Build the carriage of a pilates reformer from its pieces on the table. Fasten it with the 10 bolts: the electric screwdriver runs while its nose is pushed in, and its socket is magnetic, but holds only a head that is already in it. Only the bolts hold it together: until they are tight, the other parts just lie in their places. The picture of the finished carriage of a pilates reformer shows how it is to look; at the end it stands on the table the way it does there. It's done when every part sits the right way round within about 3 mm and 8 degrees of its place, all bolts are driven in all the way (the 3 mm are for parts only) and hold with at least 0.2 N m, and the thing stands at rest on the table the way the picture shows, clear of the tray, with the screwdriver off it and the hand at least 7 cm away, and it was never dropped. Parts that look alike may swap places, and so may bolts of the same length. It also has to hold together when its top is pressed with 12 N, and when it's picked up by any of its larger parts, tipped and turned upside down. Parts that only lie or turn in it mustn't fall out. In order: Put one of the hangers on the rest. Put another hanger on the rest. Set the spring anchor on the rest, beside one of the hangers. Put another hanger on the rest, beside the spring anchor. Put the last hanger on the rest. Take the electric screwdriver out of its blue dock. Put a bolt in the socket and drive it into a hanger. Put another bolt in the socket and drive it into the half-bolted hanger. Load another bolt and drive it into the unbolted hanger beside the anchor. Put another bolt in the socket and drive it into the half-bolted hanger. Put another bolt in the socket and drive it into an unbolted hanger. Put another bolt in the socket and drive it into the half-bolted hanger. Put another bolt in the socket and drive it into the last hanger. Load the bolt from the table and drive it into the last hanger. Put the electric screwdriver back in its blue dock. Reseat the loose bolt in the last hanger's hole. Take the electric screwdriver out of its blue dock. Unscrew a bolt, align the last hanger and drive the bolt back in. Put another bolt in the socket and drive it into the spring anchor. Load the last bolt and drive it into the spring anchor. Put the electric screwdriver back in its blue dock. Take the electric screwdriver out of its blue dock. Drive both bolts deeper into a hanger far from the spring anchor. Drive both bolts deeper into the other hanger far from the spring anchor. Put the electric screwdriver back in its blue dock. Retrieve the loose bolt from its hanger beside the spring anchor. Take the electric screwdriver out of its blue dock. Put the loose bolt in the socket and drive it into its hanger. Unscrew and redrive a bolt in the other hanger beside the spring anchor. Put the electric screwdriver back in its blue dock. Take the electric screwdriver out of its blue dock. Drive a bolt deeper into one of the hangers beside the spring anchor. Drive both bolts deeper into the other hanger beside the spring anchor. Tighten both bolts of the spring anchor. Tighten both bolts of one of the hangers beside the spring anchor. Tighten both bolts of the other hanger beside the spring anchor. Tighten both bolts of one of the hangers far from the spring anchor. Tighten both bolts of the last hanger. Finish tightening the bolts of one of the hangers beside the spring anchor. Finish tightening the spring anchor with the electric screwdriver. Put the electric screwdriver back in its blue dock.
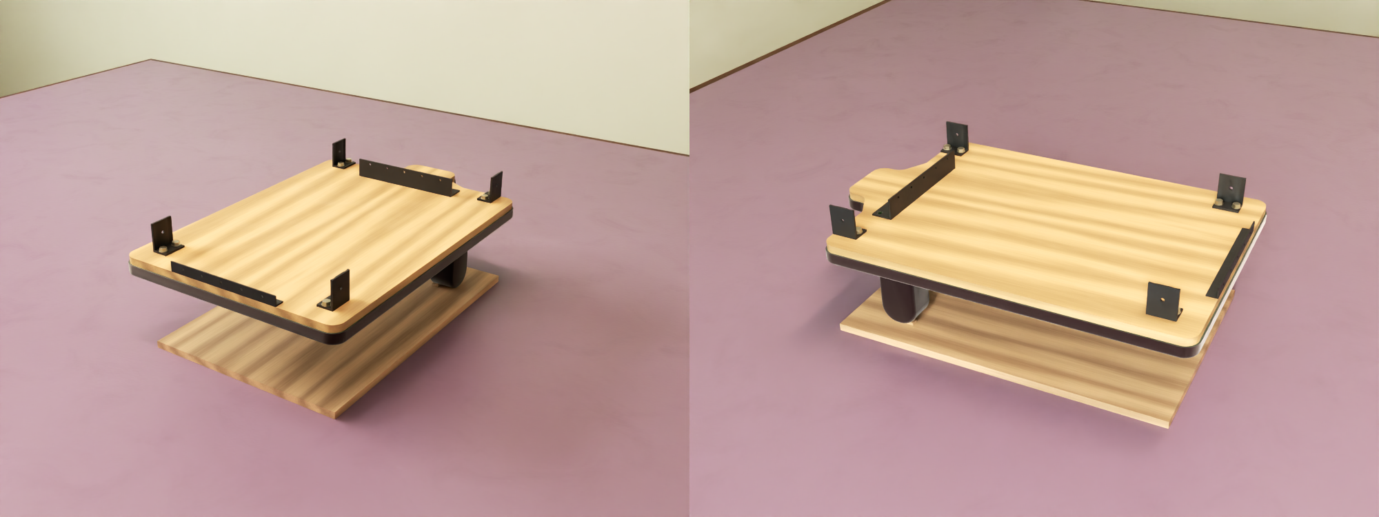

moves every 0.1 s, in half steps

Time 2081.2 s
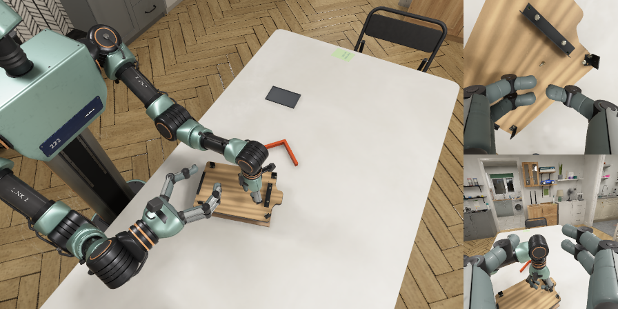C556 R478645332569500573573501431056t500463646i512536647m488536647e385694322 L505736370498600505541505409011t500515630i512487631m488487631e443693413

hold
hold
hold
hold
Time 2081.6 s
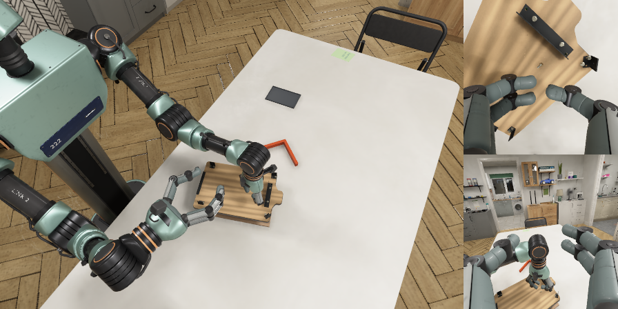C556 R480647331569500573572502431056t500463646i512536647m488536647e385694321 L507737369497600505541506409011t500515630i512487631m488487631e443692413

hold
hold
hold
L500506503
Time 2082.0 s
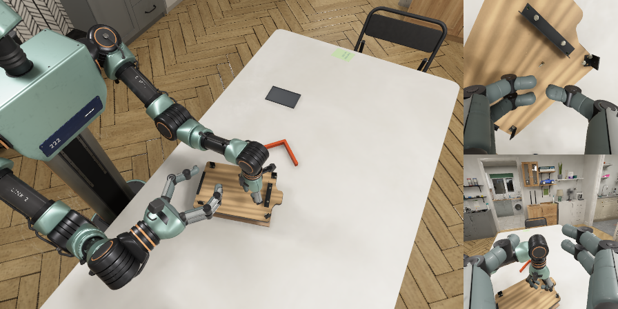C556 R480646331569500572572502431056t500463646i512536647m488536647e385694322 L506737370497600505541506409011t500515630i512487631m488487631e443692413

L499514506
L499526508500498500500
L499534508
L500538507
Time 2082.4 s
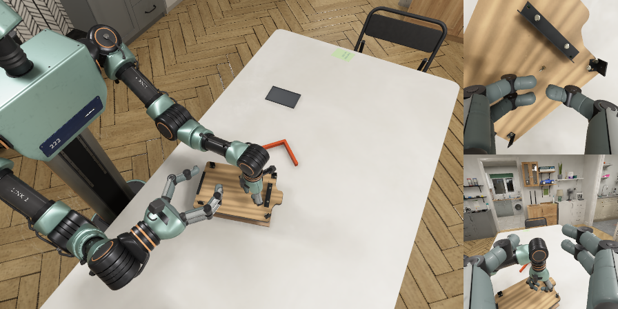C556 R480646331569500572572502431056t500463646i512536647m488536647e385694321 L506742371497600505542506409011t500515630i512487631m488487631e443693414

L499538506500498500500
L498526504
L497514502499500498500
hold
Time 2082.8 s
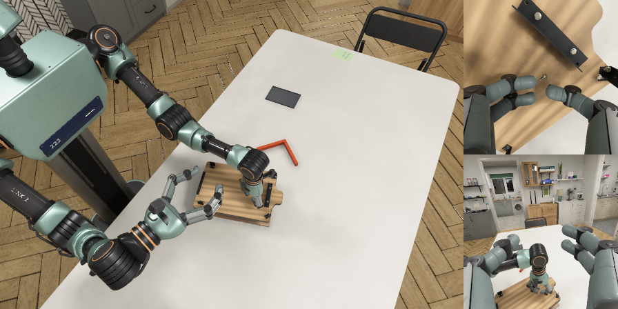C556 R480646331569500572572502431056t500463646i512536647m488536647e385694321 L507748371497600505542506410011t500515630i512487631m488487631e443694415

hold
hold
L498498501
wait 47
L497500502
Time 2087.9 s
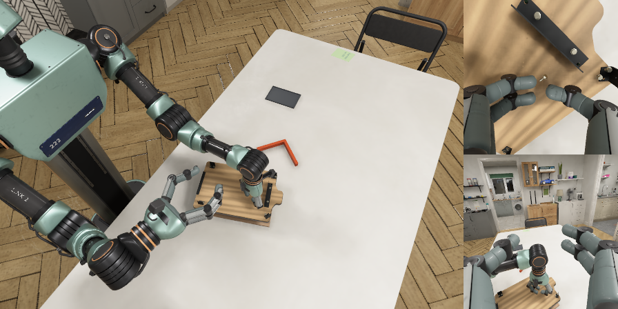C556 R480646331569500572572502431056t500463646i512536647m488536647e385694321 L507748371498600505542505410011t500515630i512487631m488487631e442695415

L497502502
L498508501500502500500
L498510501500504500500
L498510501
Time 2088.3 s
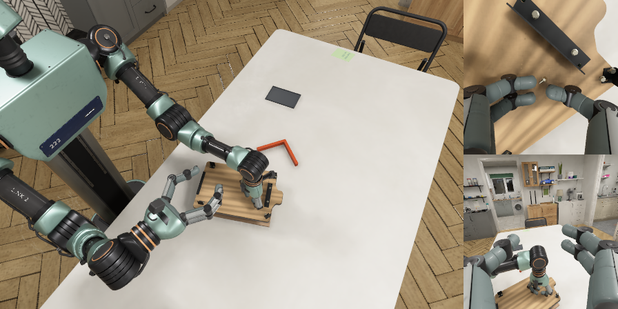C556 R480646331569500572572502431056t500463646i512536647m488536647e385694321 L507750371498600505541505409011t500515630i512487631m488487631e443695415

L497508500
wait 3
L497498502
hold
hold
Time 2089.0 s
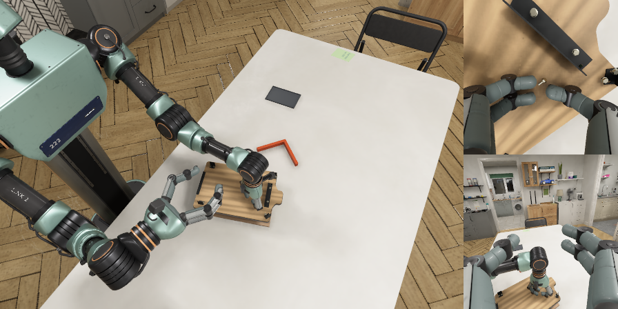C556 R480646331569500572572502431056t500463646i512536647m488536647e385694321 L507751371498600505541505409011t500515630i512487631m488487631e442695415

hold
hold
hold
hold
hold
hold
hold
hold
hold
hold
hold
hold
hold
L500496503
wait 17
L500498503
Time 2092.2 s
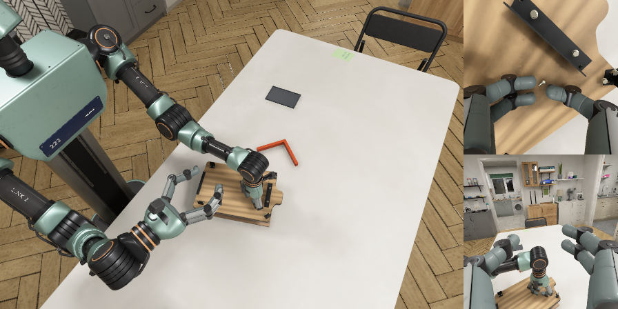C556 R480646331569500572572502431056t500463646i512536647m488536647e385694321 L507751371498600505541505409011t500515630i512487631m488487631e443695415

L500500503
L497502502
L497502502
hold
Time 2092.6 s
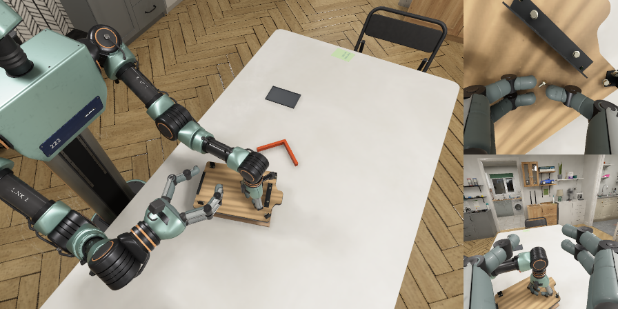C556 R480646331569500572572502431056t500463646i512536647m488536647e385694321 L507752371498600505541505409011t500515630i512487631m488487631e443695415

hold
hold
hold
hold
hold
L497500502
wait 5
L498498501
hold
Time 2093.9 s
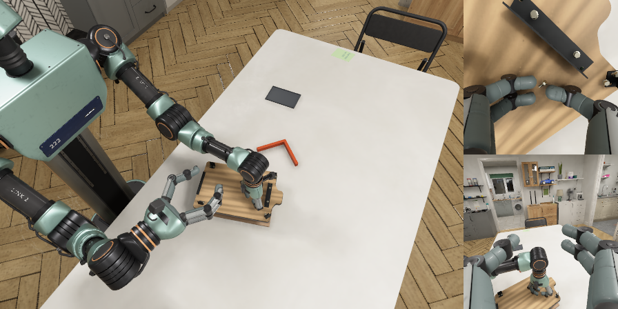C556 R480646331569500572572502431056t500463646i512536647m488536647e385694321 L507752371498600505541505409011t500514629i512487631m488487631e443695415

hold
hold
hold
hold
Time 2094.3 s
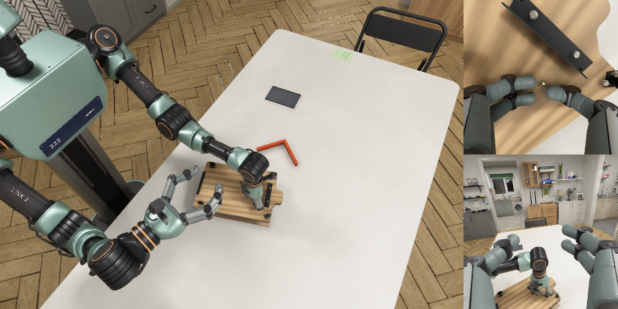C556 R480646331569500572572502431056t500463646i512536647m488536647e385694321 L507752371498600505541505409011t500514629i512487631m488487631e443694415

hold
hold
hold
hold
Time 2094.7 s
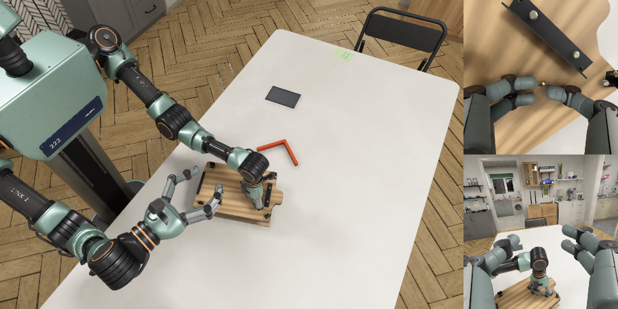C556 R480646331569500572572502431056t500463646i512536647m488536647e385694321 L507752371498600505541505409011t500514629i512487631m488487631e443694415

hold
hold
L498500501
L498502501t500499501
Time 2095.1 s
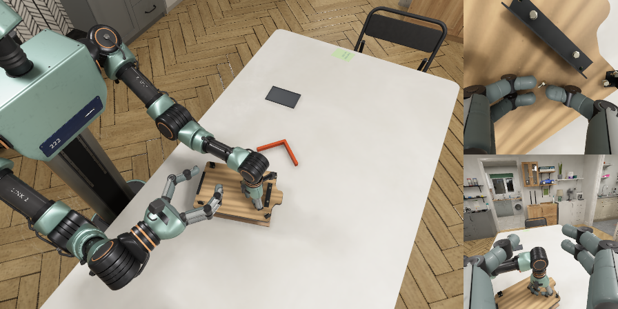C556 R480646331569500572572502431056t500463646i512536647m488536647e385694321 L507752371498600505541505409010t500514629i512487631m488487631e443694415

Lt500498499i500502499m500502499
L497502502t500497499i500503499m500503499
hold
Li500502499
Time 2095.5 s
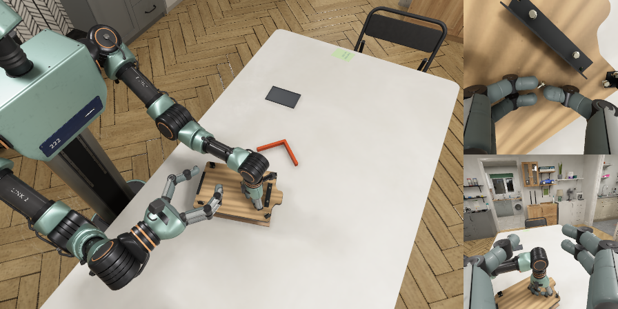C556 R480646331569500572572502431056t500463646i512536647m488536647e385694321 L507753371498600505541505409006t500512628i512489630m488489630e443694415

Lt500498500
Li500501500m500501500
Li500501500
Lt500499500m500501500
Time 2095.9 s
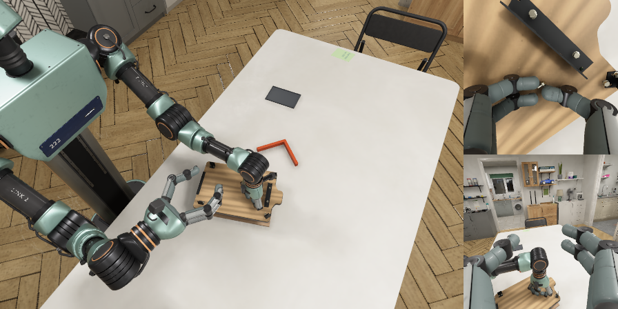C556 R480646331569500572572502431056t500463646i512536647m488536647e385694321 L507753371498600505541505409003t500510628i512490629m488490629e443694415

Li500502500m500501500
Lt500499500m500501500
Lm500501500
Lt500499500m500501500
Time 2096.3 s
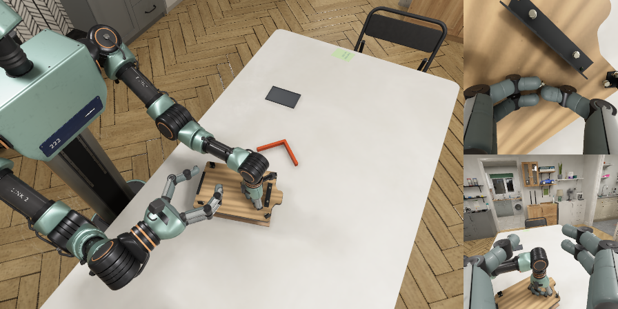C556 R480646331569500572572502431056t500463646i512536647m488536647e385694321 L507753371498600505541505409000t500509628i512492629m488491629e443694415

Li500501500m500501500
Lt500499500m500501500
Lm500501500
hold
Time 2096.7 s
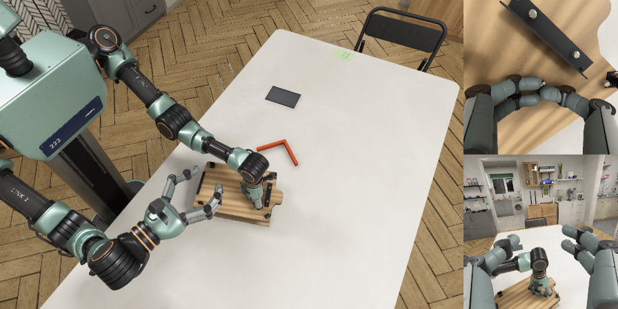C556 R480646331569500572572502431056t500463646i512536647m488536647e385694321 L507753371498600505541505409000t500508627i512493629m488492629e443694415

Lt500499500i500501500m500501500
Lt500498499i500502499m500502499
Lt500497499
L498496501i500502500m500502500
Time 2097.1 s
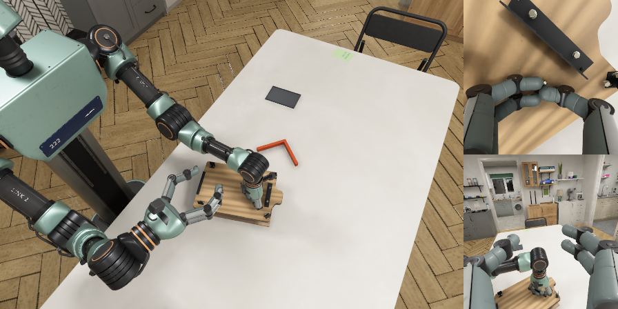C556 R480646331569500572572502431056t500463646i512536647m488536647e385694321 L507753371498600505541505409000t500506627i512494629m488493629e443694415

L498492501i500502500m500502500
L498486501t500499500
L497482502t500499500m500502500
L497480502t500500501i500500501m500500501
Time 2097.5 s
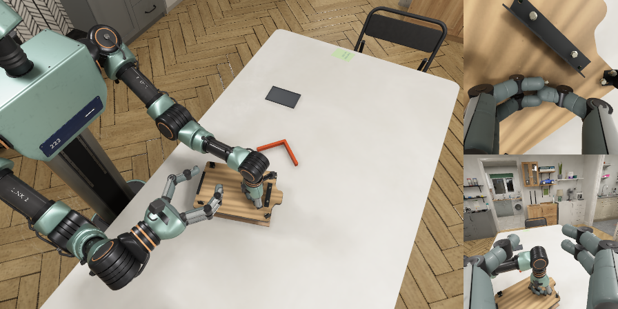C556 R480646331569500572572502431056t500463646i512536647m488536647e385694321 L507751371498600505541505409000t500505627i512496629m488495629e443694415

L495478504
L497474502
L497474500t500499500i500501500m500501500
L499474498t500498499i500502499m500502499
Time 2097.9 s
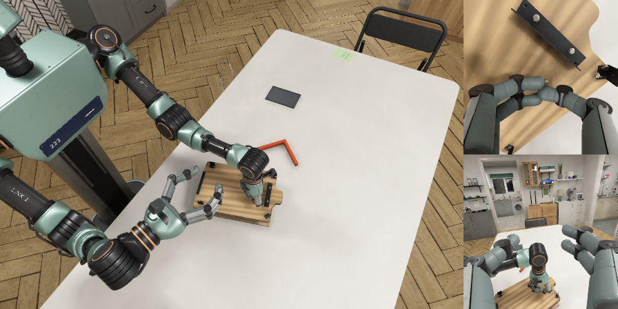C556 R480646331569500572572502431056t500463646i512536647m488536647e385694321 L507746371498600505541505409000t500505628i512495630m488495630e443694415

L497478500
L498486501t500499500
Li500501500
Lt500498500
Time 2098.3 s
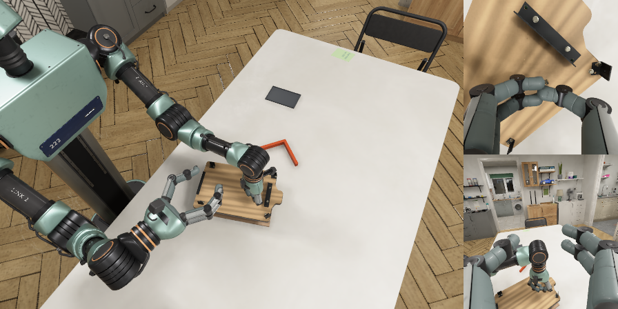C556 R480646331569500572572502431056t500463646i512536647m488536647e385694321 L507744371498600505541505409000t500505628i512496629m488496629e443694415

Lt500497499i500502499m500502499
hold
Li500503499m500503499
hold
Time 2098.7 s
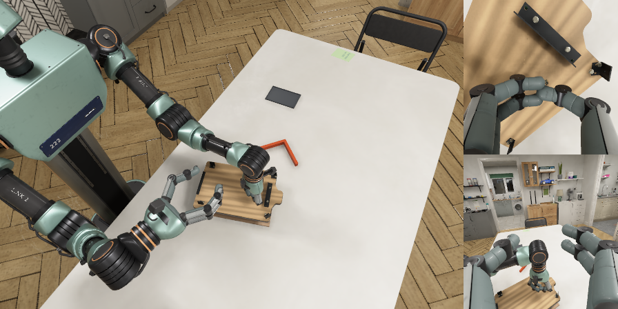C556 R480646331569500572572502431056t500463646i512536647m488536647e385694321 L507744371498600505541505409000t500504628i512496629m488496629e443694415

Lt500497498
hold
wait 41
L497498502
L497506502
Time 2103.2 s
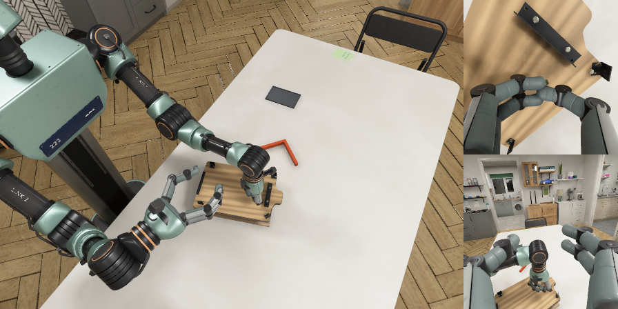C556 R480646331569500572572502431056t500463646i512536647m488536647e385694321 L507744371498600505541505409000t500504628i512497630m488496629e443694415

L497514502500502500500
L497522502
L498524504
L498522504
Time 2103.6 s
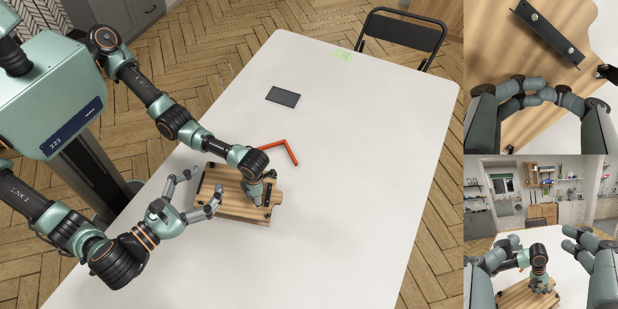C556 R480646331569500572572502431056t500463646i512536647m488536647e385694321 L507748371497600505540506408000t500504628i512497630m488496629e443694415

L498516501
L498510501
L497504502
L497502502
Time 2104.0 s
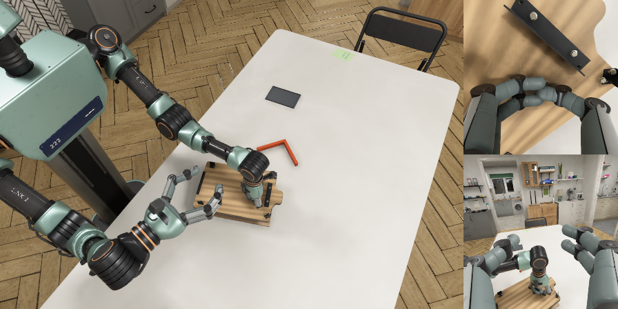C556 R480646331569500572572502431056t500463646i512536647m488536647e385694321 L507751371497600505540505408000t500504628i512497630m488496629e443695415

hold
hold
hold
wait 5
L498500501
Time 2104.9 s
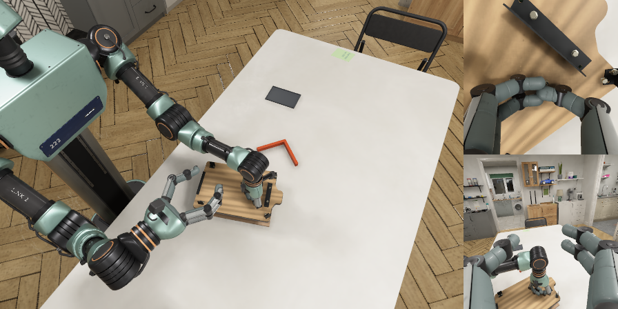C556 R480646331569500572572502431056t500463646i512536647m488536647e385694321 L507751371498600505540505408000t500504628i512497630m488496629e443695415

hold
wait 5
L497500502
L497502502
hold
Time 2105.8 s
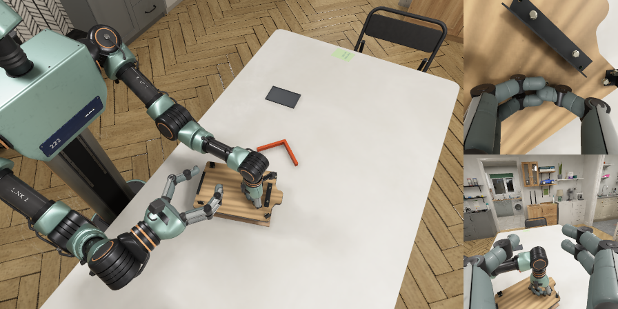C556 R480646331569500572572502431056t500463646i512536647m488536647e385694321 L507752371498600505540505408000t500504628i512497630m488496629e443695415

hold
Lt500498499
Lt500499500i500501500m500501500
hold
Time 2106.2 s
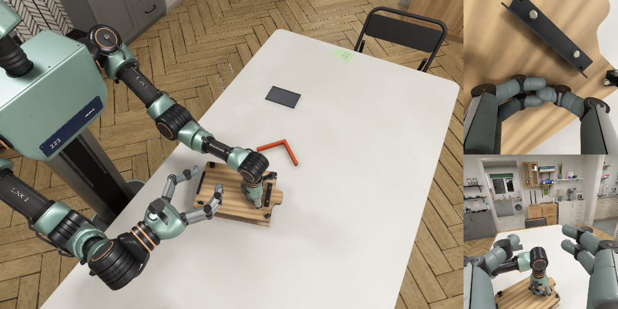C556 R480646331569500572572502431056t500463646i512536647m488536647e385694321 L507752371498600505540505408000t500503628i512497629m488498629e443695415

hold
L498498501t500501500m500500501
Li500499500
hold
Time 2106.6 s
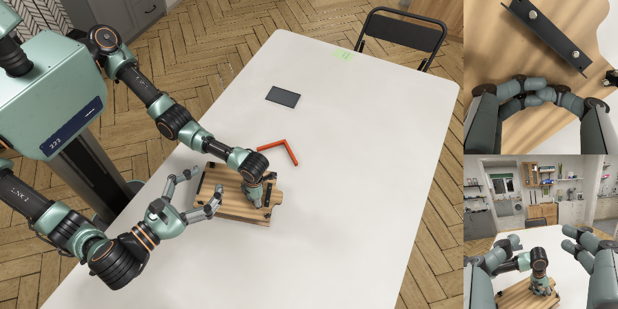C556 R480646331569500572572502431056t500463646i512536647m488536647e385694321 L507752371498600505540505408000t500503628i512498629m488498630e443694415

Li500500501
Lt500499500i500501500
hold
hold
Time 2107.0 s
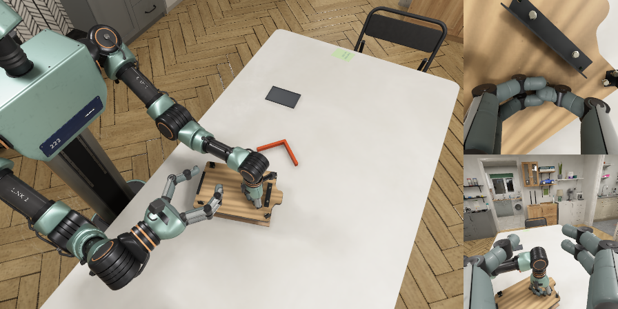C556 R480646331569500572572502431056t500463646i512536647m488536647e385694321 L507752371498600505540505408000t500503628i512498630m488498630e443695415

L498500501t500500501i500499500
Lt500501501m500499500
hold
hold
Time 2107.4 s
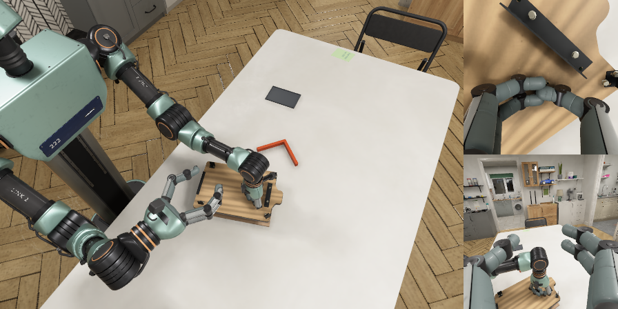C556 R480646331569500572572502431056t500463646i512536647m488536647e385694321 L507752371498600505540505408000t500503629i512497630m488497630e443694415

hold
Lt500499499i500501500m500501500
hold
hold
